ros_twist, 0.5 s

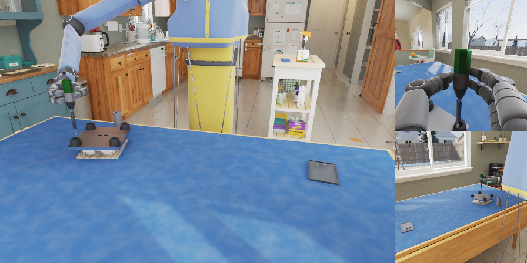R 870 -303 251, 70 71 1, 71 -70 0, 25, tips 0 -25 176, 15 24 178, -15 23 177. Base. Camera 1708 455 522, -89 -27 -38, -29 96 0

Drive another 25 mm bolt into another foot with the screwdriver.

twist: {linear: {x: 0.018, y: 0.004, z: -0.007}, angular: {x: 0.00, y: 0.00, z: 0.00}}
gripper: {position: 0.011}
thumb: {thumb_x: 0.000, thumb_y: 0.000, thumb_z: 0.000}
index: {index_x: 0.000, index_y: 0.000, index_z: 0.000}
middle: {middle_x: 0.000, middle_y: 0.000, middle_z: 0.000}
cmd_vel: {linear: {x: 0.000, y: 0.000}, angular: {z: 0.000}}
